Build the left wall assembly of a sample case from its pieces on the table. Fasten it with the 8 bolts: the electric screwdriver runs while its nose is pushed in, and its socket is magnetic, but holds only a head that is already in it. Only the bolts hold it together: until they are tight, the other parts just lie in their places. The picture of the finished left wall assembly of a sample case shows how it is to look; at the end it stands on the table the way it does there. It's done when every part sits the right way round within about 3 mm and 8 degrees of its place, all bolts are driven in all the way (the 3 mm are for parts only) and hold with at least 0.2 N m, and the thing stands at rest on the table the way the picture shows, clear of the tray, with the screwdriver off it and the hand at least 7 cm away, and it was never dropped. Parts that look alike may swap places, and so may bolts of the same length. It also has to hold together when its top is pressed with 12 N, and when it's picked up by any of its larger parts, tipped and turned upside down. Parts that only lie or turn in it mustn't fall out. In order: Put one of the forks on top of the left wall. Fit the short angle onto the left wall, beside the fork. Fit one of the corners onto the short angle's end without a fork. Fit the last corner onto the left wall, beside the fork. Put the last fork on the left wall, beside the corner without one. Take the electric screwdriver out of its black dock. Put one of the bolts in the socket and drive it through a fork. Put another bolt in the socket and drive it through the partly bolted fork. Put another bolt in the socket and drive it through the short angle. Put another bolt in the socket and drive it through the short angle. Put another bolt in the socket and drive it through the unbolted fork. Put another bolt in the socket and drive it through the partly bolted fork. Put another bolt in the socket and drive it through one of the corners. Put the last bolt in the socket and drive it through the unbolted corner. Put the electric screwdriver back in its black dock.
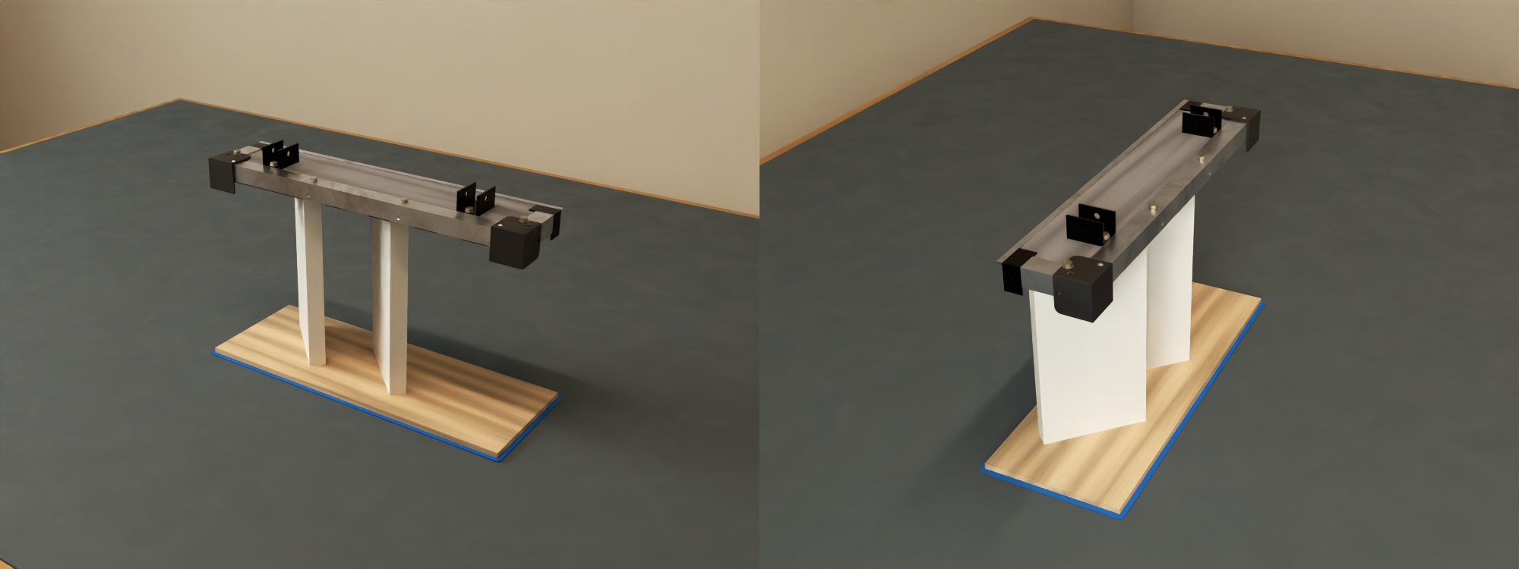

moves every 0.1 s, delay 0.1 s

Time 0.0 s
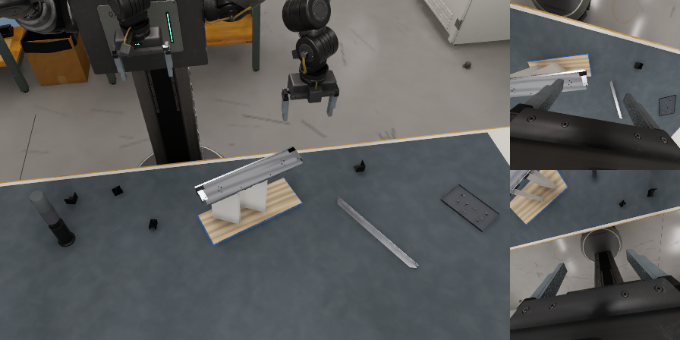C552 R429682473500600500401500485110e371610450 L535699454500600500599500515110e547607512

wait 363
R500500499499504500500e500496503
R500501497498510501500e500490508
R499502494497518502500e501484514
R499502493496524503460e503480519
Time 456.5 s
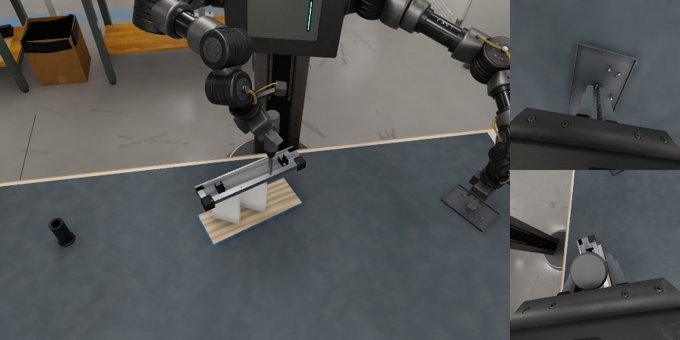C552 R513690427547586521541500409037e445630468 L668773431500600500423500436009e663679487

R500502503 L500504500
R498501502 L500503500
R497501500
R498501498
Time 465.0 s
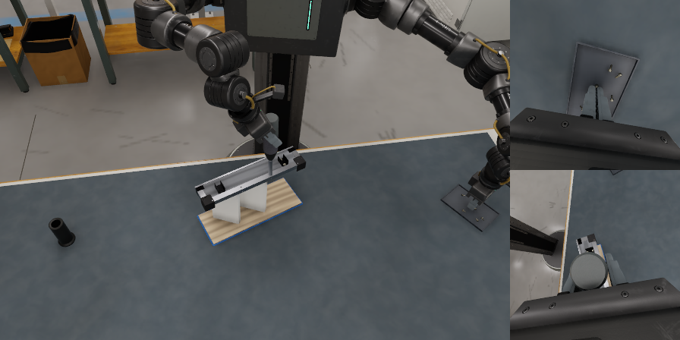C552 R512693428548585520541499409037e445638465 L668774432500600499424500436002e662684487

R500494500 L493485499499505503500
R499490500e499488504 L484487497498509506500
R499482500e501482507 L476491495497514508500
R501478500499500500500e503478508 L468494494496519511500e502495501
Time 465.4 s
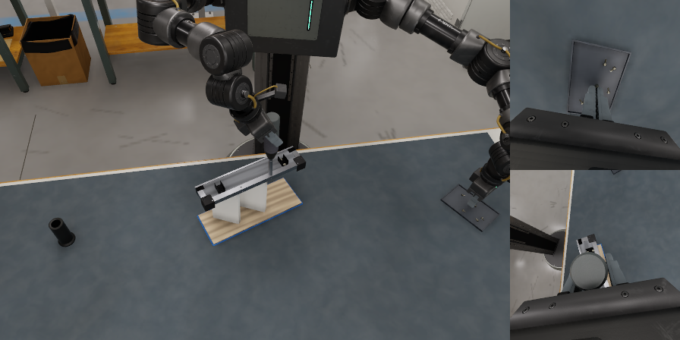C552 R513691427547586521541500409037e446635466 L666770431496600498419496441002e663682489

R506481503497499500500e502481508 L461497494495524514500
R512487505495498501500 L456496493493527516500
R518493507493497501500 L452497494492528518500
R526499509490496501500 L451496496491528518500
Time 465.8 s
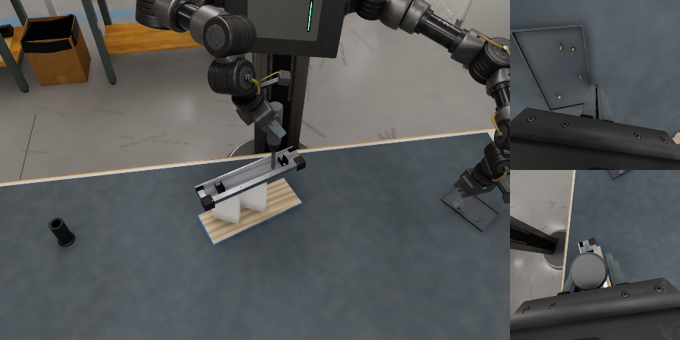C552 R515684428546587518542497409037e447627469 L650768428477597495407477470002e664681489

R535503511488495500500e505500499 L450496499489528519500
R542506514490495500500 L451495501487527520500
R547508519493495499500 L452496505485526520500
R550511522498495498500 L453495507483524521500
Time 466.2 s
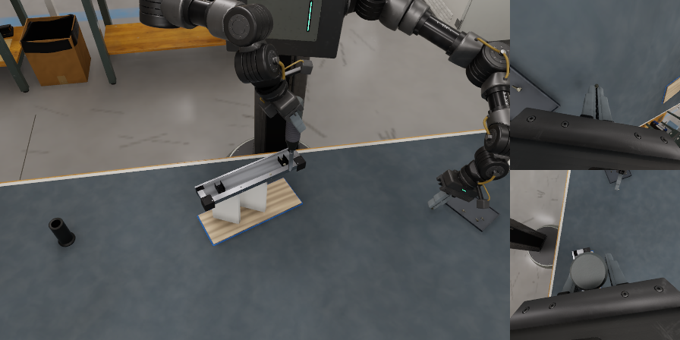C552 R528685432545589508548484414037e449627469 L630766427451587496413452512002e663684488

R549512524502495497500 L454495509483523521500
R548513525506495497500 L455493510482523522500
R546514526508495498500 L456492511481522522500
R542514525509494500500 L458490513481520522500
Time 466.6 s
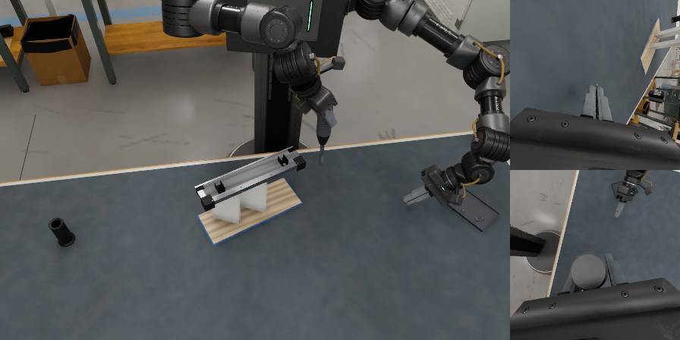C552 R548690442546588513553484417037e462632466 L611764430427569498440438551002e663688490

R536513524509493502500 L459490515480519522500
R527513520508494503500 L460489517480519522500
R518514514505495502500 L460488518479519522500
R509516508503497501500 L461486518479518522500
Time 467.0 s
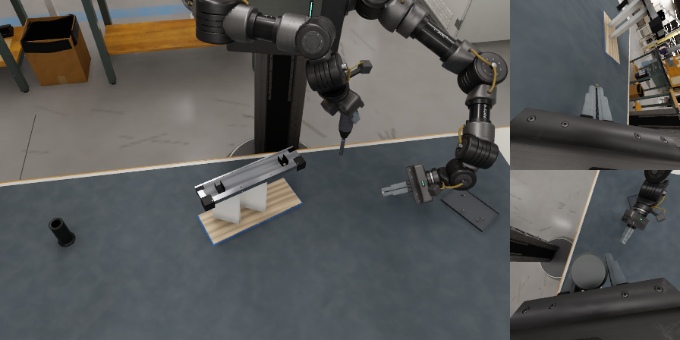C552 R564696452543586528561496421037e480636468 L594759436410544505478445580002e661694490

R502517503 L461485519479517522500
R499514500 L465485520479517522500
R499507499500500500500 L466486521480517522500
R500501500 L469487519482515520500
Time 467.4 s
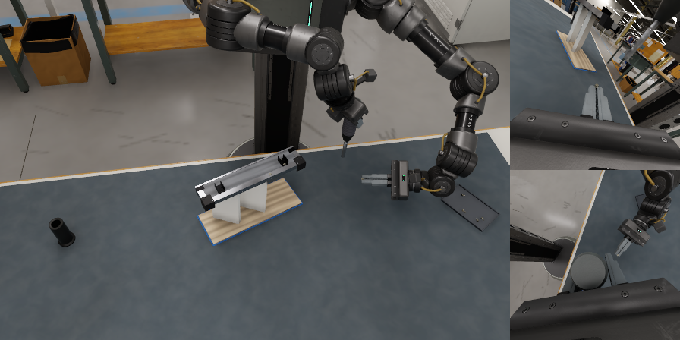C552 R566703454541586532563499422037e484641468 L579754444404518520514471595002e656699487

L471488518485512516500
L474490516489509512500
L477492512494505507500
L484495507
